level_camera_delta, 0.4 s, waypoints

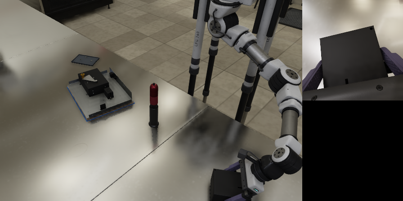R 266 801 494, -60 79 11, 18 0 98, 110. Base. Camera 856, 0 64 77, 100 0 0

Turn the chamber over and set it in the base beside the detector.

R491512502500500500500 B500500500
